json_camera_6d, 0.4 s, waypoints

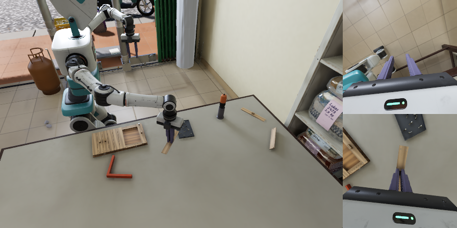R -5 141 1192, 2 75 66, 92 25 -31, 7. L -289 -442 1667, 2 75 66, 100 0 -4, 43. Base. Camera 1761, -2 -75 -66
{"right": {"position": [-0.005, 0.141, 1.192], "rotation": [0.397, -0.614, 0.682, 0.917, 0.254, -0.306], "gripper": 0.007}, "left": {"position": [-0.289, -0.442, 1.667], "rotation": [0.026, -0.665, 0.747, 0.999, 0.000, -0.036], "gripper": 0.043}, "base": [0.000, 0.000, 0.000]}

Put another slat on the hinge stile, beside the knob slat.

{"right": {"position": [-0.004, 0.142, 1.193], "rotation": [0.397, -0.613, 0.682, 0.918, 0.254, -0.306], "gripper": 0.000}, "left": {"position": [-0.288, -0.442, 1.667], "rotation": [0.026, -0.664, 0.747, 0.999, 0.000, -0.035], "gripper": 0.043}, "base": [-0.114, 0.000, -0.002]}
